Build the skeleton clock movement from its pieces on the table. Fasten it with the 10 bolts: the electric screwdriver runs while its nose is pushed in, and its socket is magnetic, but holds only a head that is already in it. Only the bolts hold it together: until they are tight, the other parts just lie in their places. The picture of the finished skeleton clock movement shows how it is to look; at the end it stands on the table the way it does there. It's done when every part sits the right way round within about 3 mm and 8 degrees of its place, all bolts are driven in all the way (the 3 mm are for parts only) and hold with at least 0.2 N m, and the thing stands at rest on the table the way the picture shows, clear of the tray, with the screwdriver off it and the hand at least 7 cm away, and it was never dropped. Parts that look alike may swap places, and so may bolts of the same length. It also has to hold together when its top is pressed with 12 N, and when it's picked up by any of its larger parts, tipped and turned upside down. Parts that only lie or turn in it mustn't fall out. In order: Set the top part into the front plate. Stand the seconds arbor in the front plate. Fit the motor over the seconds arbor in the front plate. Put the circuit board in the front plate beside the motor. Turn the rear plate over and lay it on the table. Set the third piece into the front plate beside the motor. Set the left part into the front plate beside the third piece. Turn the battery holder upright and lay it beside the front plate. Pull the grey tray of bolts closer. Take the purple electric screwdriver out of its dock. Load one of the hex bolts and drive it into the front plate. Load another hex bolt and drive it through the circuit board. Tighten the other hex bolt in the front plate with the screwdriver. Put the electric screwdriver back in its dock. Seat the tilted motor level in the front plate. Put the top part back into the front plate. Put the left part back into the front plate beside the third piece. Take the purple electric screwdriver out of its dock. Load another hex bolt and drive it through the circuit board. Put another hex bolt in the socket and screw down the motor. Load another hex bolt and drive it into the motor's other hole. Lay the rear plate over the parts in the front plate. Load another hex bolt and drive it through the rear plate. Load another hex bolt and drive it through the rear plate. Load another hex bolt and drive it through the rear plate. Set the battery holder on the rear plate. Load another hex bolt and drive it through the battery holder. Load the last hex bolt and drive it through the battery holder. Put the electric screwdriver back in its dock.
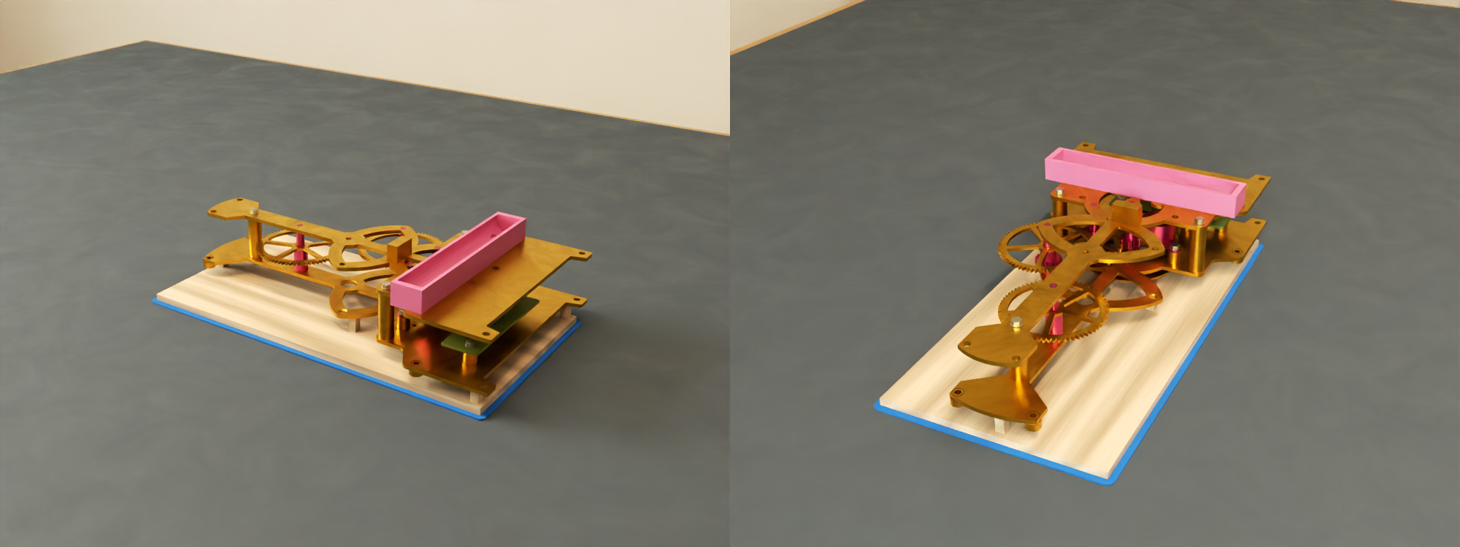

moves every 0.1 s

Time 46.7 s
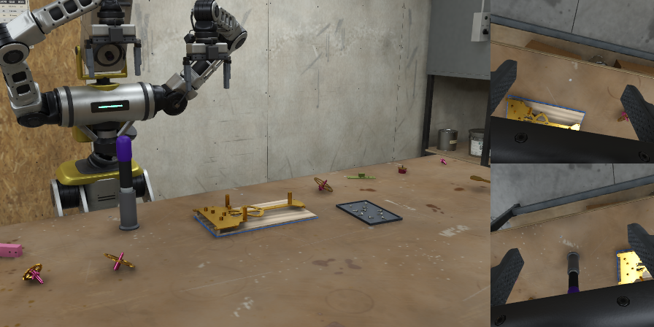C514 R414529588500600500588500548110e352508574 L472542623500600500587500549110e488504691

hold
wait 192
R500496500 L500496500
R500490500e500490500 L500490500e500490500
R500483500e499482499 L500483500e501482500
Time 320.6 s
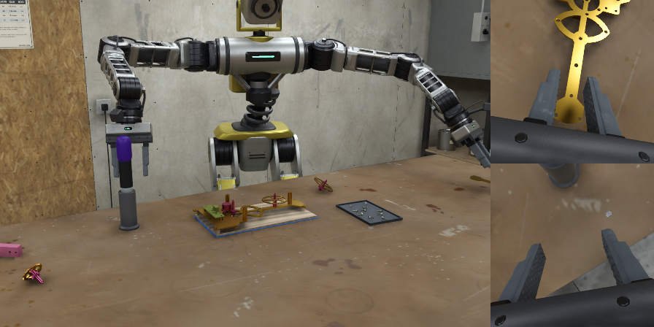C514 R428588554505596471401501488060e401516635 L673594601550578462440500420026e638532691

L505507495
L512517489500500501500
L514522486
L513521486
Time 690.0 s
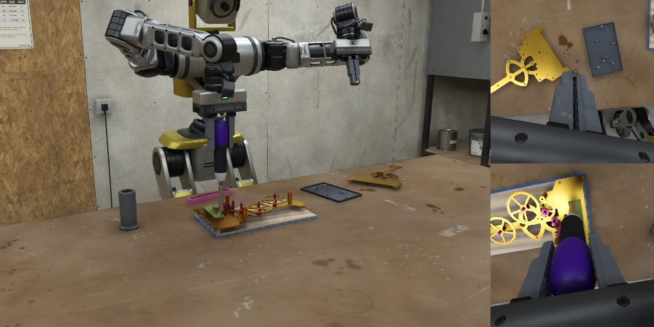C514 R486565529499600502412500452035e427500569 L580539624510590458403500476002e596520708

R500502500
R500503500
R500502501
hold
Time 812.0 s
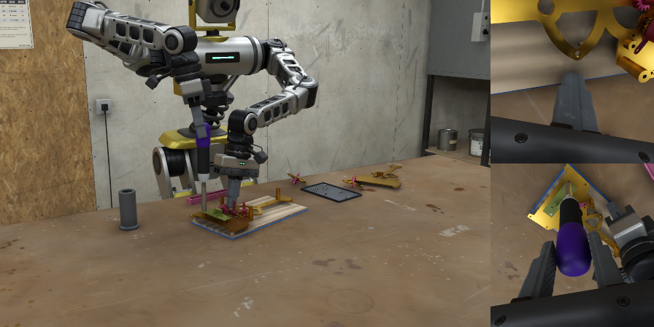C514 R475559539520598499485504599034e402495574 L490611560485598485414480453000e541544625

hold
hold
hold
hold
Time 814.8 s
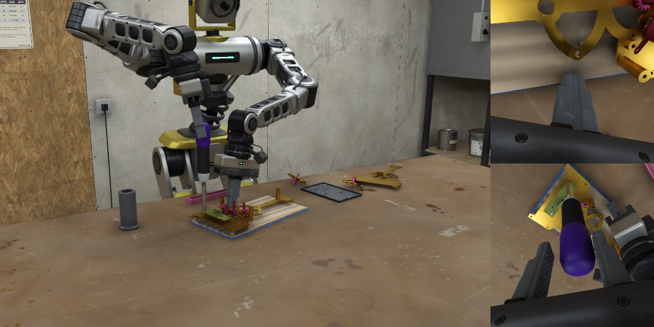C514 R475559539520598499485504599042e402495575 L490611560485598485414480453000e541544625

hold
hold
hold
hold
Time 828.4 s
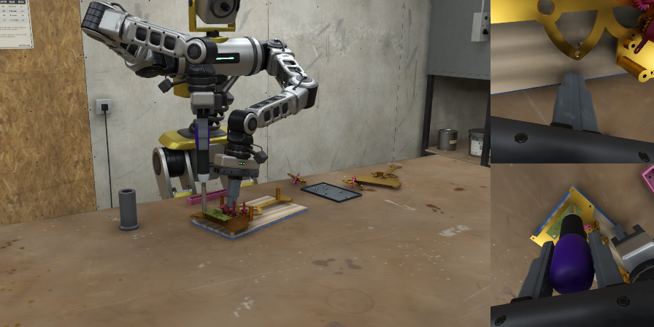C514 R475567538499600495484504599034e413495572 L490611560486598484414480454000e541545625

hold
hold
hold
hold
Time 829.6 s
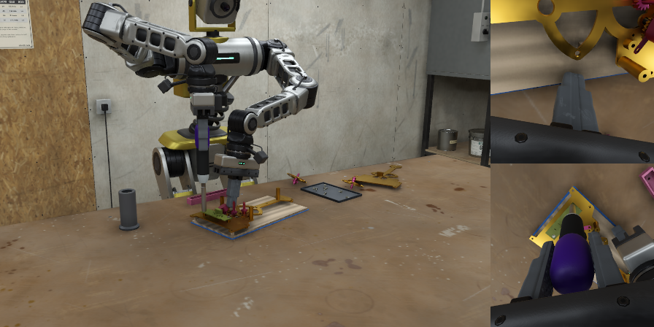C514 R475567538499600497483502598034e414496571 L490611560486598484414480454000e541545625

R499502496
hold
hold
hold
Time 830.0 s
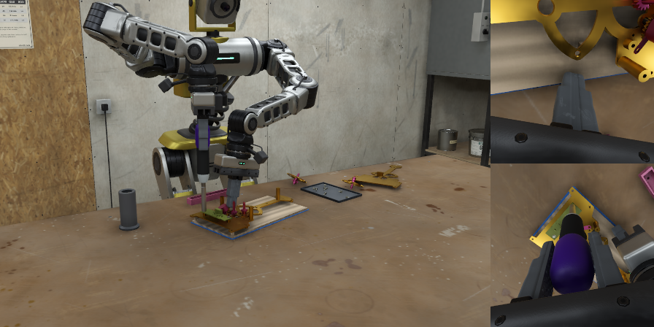C514 R475566538498600498484502599034e414496571 L490611560485598484414480454000e541545625

hold
hold
hold
hold
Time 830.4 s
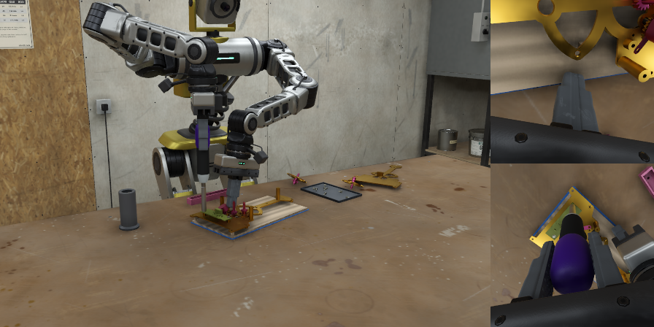C514 R475566538499600498484502599034e414496571 L490611560485598484414480454000e541545625

hold
hold
hold
hold
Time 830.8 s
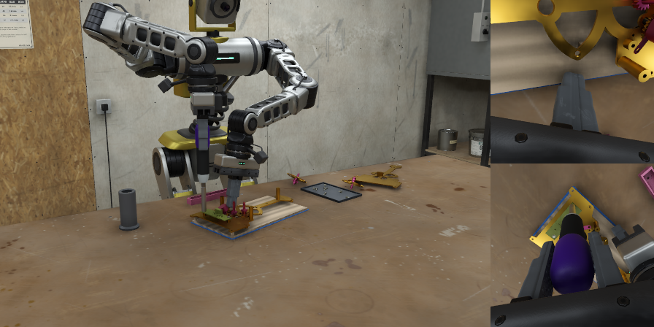C514 R475566538499600498484502599034e414496571 L490611560486598484414480454000e541545625

R500500496
R500499496
hold
R499498496
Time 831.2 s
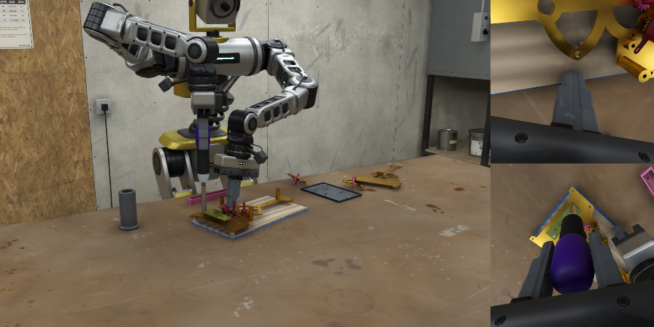C514 R475566538498600498484502599033e414496571 L490611560486598484414480454000e541545625

hold
hold
hold
R500497497
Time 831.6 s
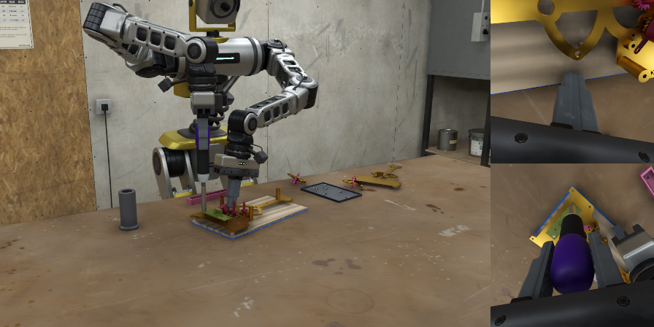C514 R475566537499600498484502599034e414496571 L490611560485598485414480453000e541545625

hold
hold
hold
hold
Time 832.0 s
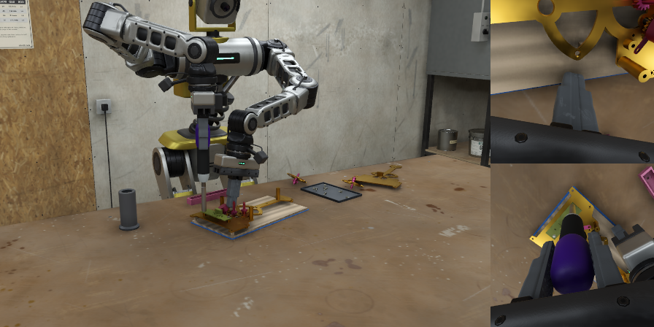C514 R475566538498600498484502599033e414496571 L490611560486598485414480453000e541545625

hold
hold
hold
hold
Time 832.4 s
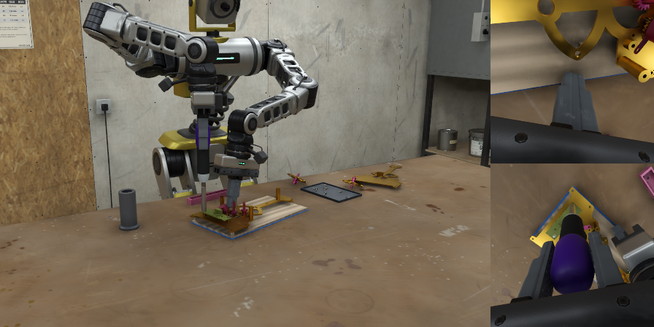C514 R475566538498600498484502599034e414496571 L490611560485598485414480453000e541545625

hold
hold
hold
hold
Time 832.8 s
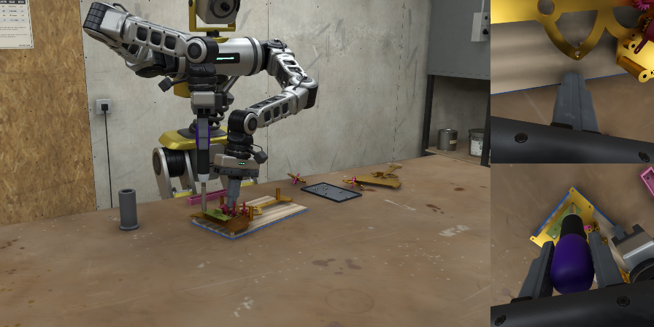C514 R475566538498600498484502599034e414496571 L490611560486598485414480453000e541545625

R500498496
hold
hold
hold
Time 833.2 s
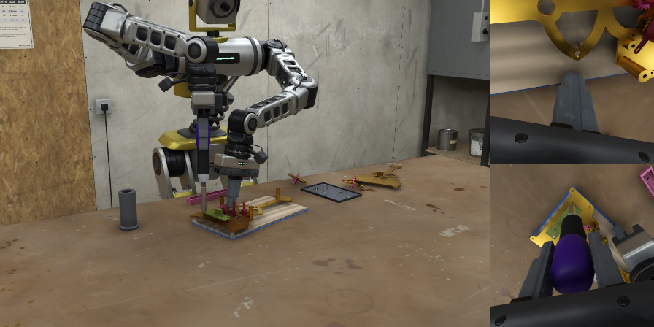C514 R475566537498600498484502599034e414496571 L490611560485598485414480454000e541545625

hold
hold
hold
hold
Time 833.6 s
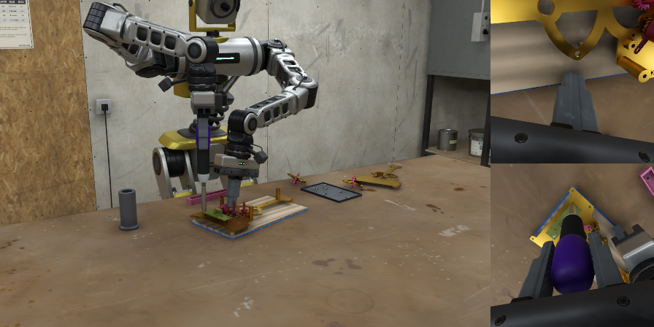C514 R475566537499600498484502599034e414496571 L490611560486598485414480454000e541545625

hold
hold
hold
hold
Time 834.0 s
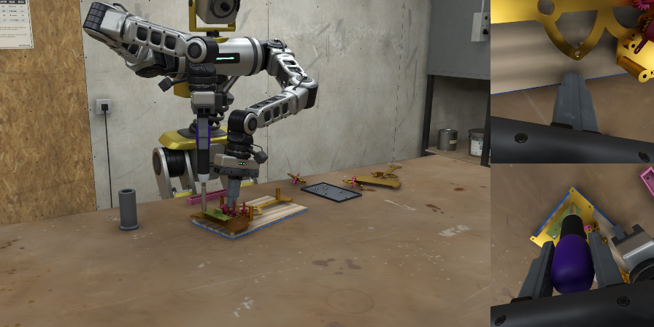C514 R475566538498600498484502599034e414496571 L490611560486598485414480454000e541545625

hold
hold
hold
hold
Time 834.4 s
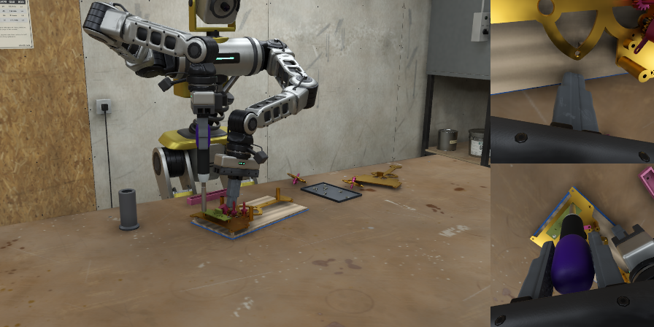C514 R475566538498600498484502599034e414496571 L490611560486598485414480454000e541545625

hold
hold
hold
hold
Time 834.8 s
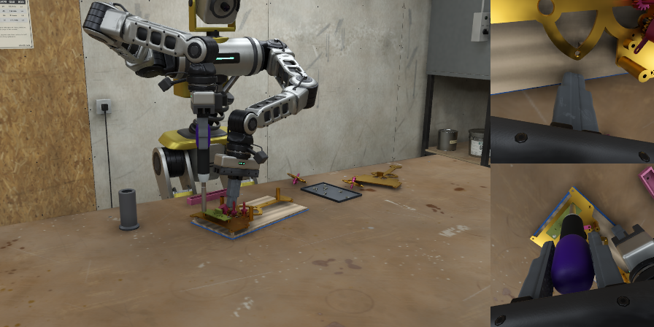C514 R475566538498600497484502599034e414496571 L490611560486598485414480454000e541545625

hold
hold
R500500497500501498500
R500499496
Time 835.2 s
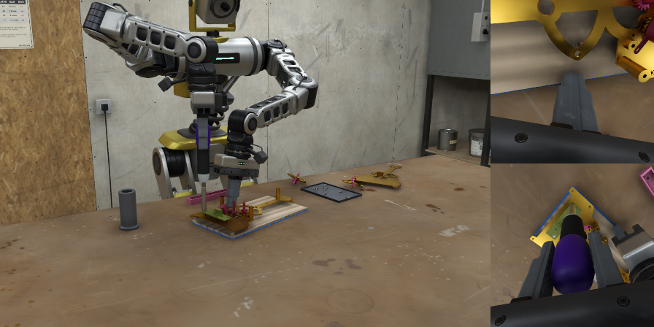C514 R475566538499600498484502599034e414496571 L490611560486598485414480454000e541545625

hold
hold
hold
hold
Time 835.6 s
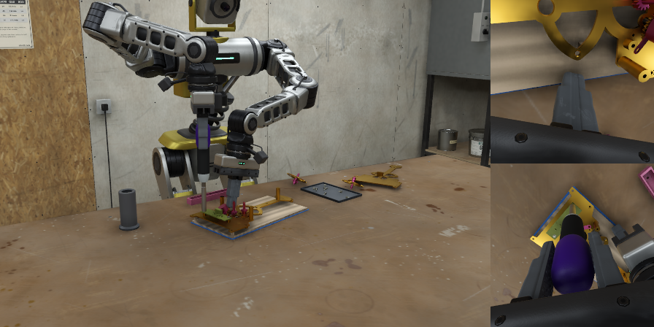C514 R475566538499600498484502599034e414496571 L490611560486598484414480454000e541545625

hold
hold
hold
hold
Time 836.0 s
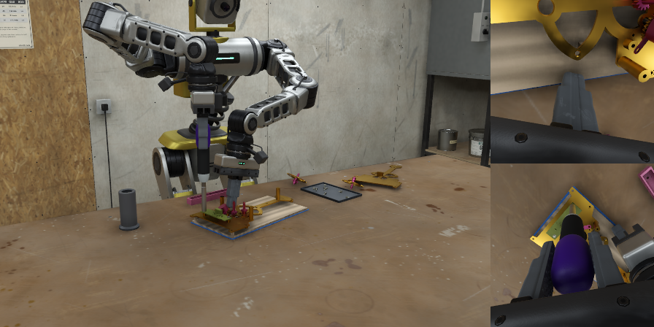C514 R475566538499600498484502599034e414496571 L490611560486598484414480454000e541545625

R500500497
R500499497
hold
R500499496
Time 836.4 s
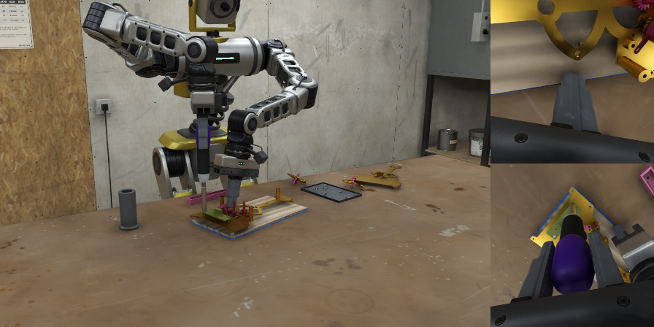C514 R475566538499600497484502599033e413496571 L490611560486598485414480454000e541545625

hold
hold
hold
hold
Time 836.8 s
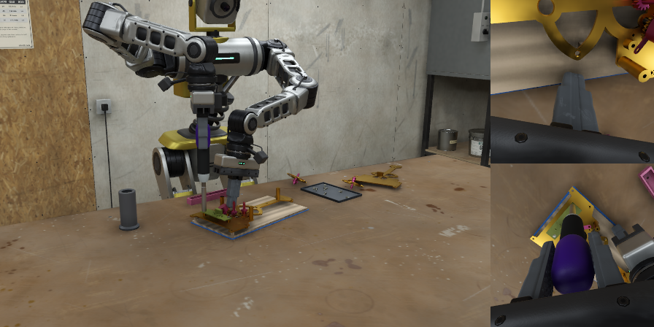C514 R475566537499600498484502599034e413496571 L490611560486598485414480454000e541545625

hold
hold
hold
hold
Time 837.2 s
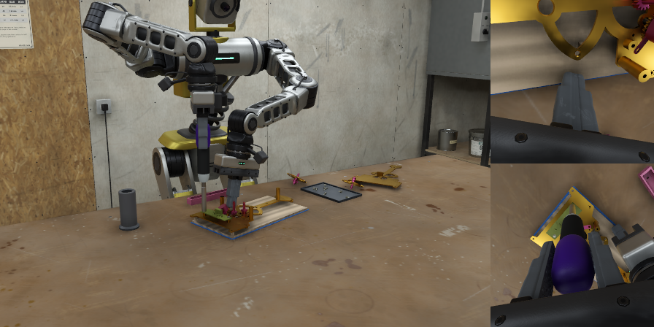C514 R475566538499600498484502599034e413496571 L490611560486598485414480454000e541545625

R500500496
R500499496
hold
hold
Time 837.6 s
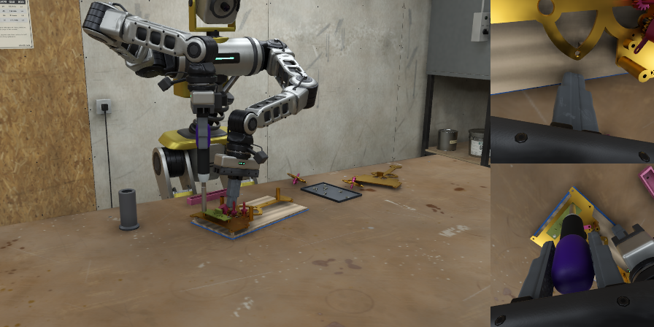C514 R475566538499600498484502599034e413496571 L490611560486598484414480454000e541545625

hold
hold
hold
hold
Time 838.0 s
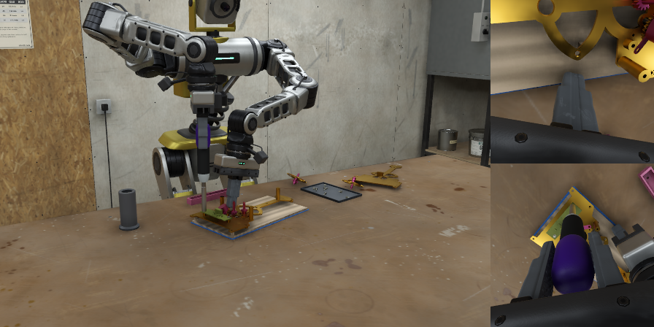C514 R475566538499600498484502599033e413496571 L490611560486598484414480454000e541545625

hold
hold
hold
hold
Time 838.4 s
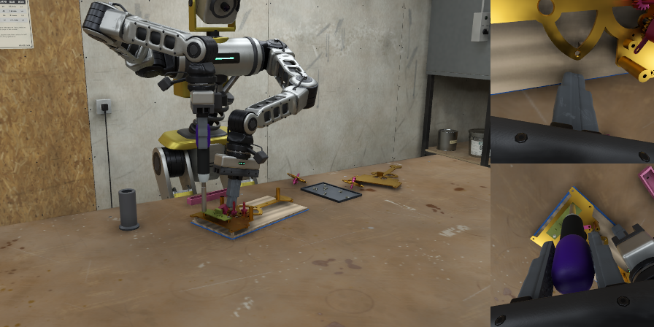C514 R475566538499600498484502599034e413496571 L490611560486598484414480454000e541545625

hold
hold
hold
hold
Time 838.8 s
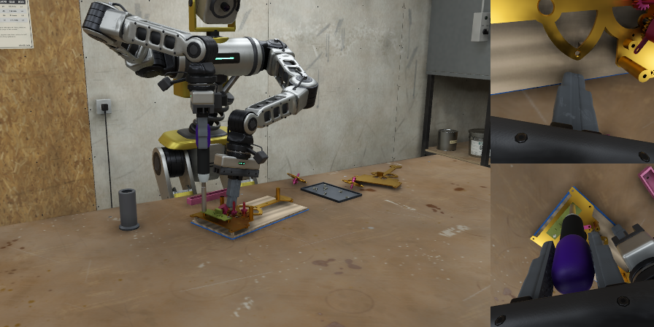C514 R475566538499600498484502599034e413496571 L490611560486598484414480454000e541545625

hold
hold
hold
hold
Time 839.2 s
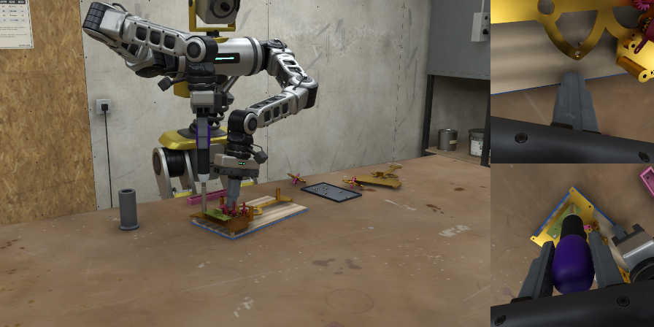C514 R475566538499600498484502599034e413496571 L490611560486598484414480454000e541545625

hold
hold
hold
hold
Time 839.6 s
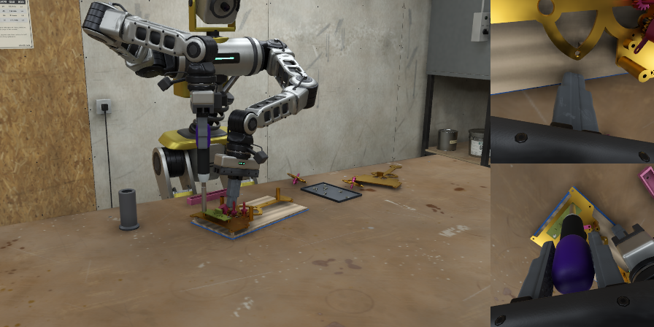C514 R475566537499600498484502599034e413496571 L490611560486598484414480454000e541545625

hold
hold
hold
hold
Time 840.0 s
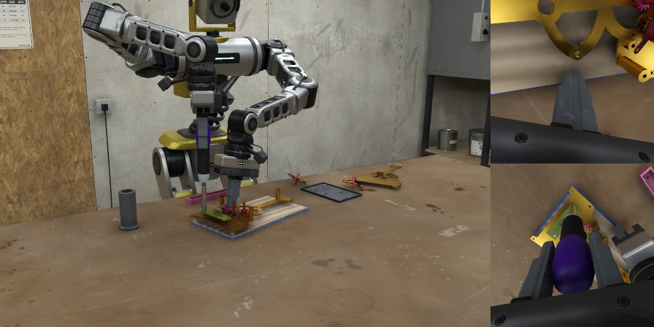C514 R475566538499600498484502599034e413496571 L490611560486598484414480454000e541545625

hold
hold
hold
hold
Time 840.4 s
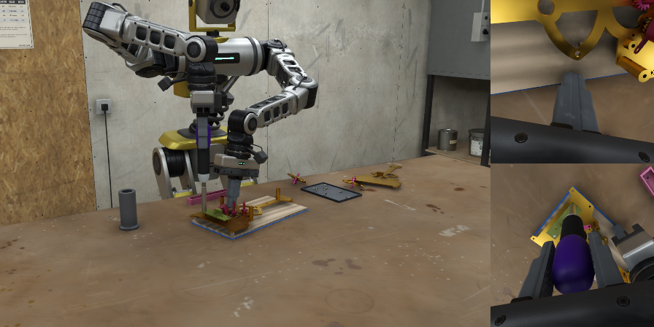C514 R475565538499600498484502599034e413496571 L490611560486598484414480454000e541545625

hold
hold
hold
hold
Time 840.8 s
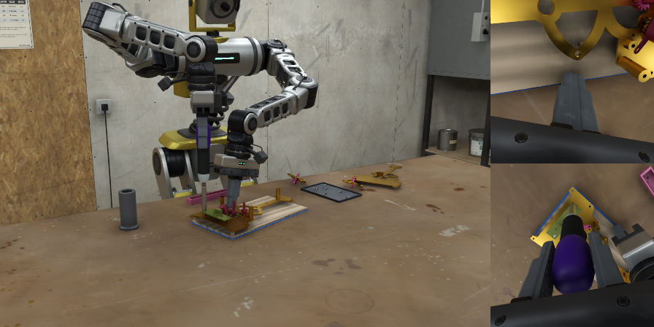C514 R475565538499600498484502599034e413496571 L490611560486598484414480454000e541545625

R501501497
R501500497
hold
hold
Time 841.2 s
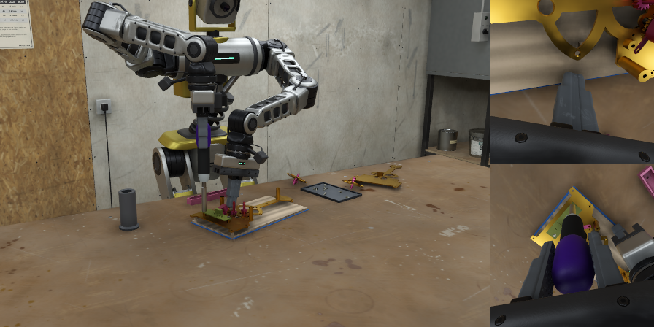C514 R475565538499600498484502599034e413496571 L490611560486598484414480454000e541545625

hold
hold
hold
hold
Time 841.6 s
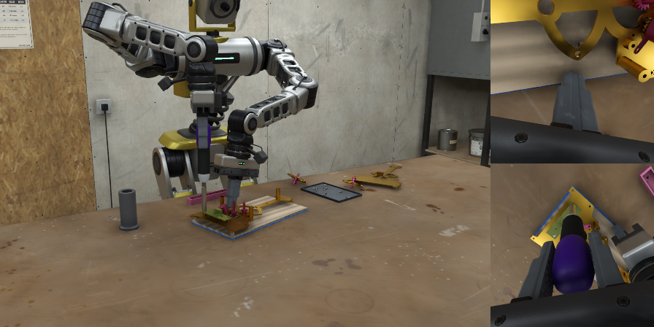C514 R475565538499600498484502599034e413496571 L490611560486598484414480454000e541545625

hold
hold
hold
hold
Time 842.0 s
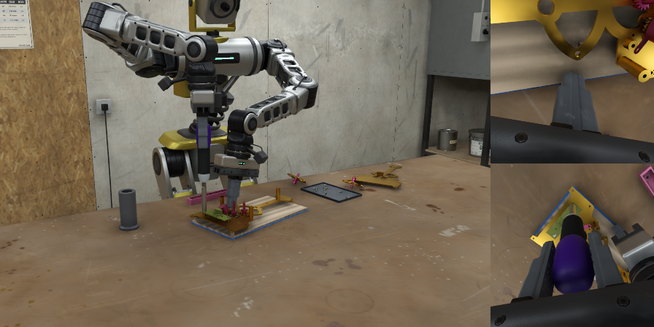C514 R475565538499600498484502599034e413496571 L490611560486598484414480454000e541545625

hold
hold
hold
hold
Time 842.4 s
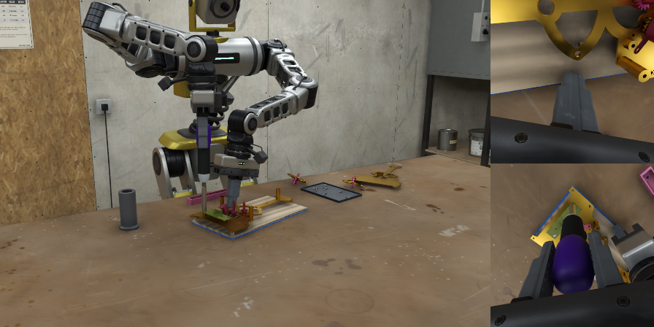C514 R475565538499600497484502599034e413496571 L490611560486598484414480454000e541545625

hold
hold
R500501498500500499500
R500501499498500499500
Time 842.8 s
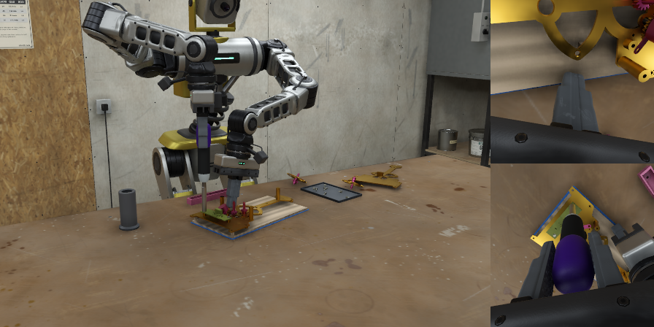C514 R475565538499600497484503599034e413495572 L490611560486598484414480454000e541545625

R499501500
R500501500498500499500
hold
R500501500
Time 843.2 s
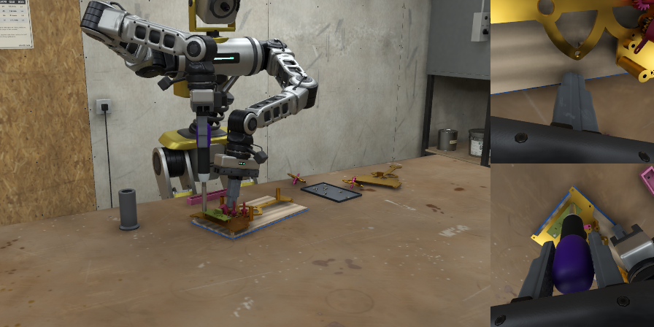C514 R475565539499600495484505599034e412495572 L490611560486598485414480453000e541545625

R500502500499500499500
hold
R500501499
hold
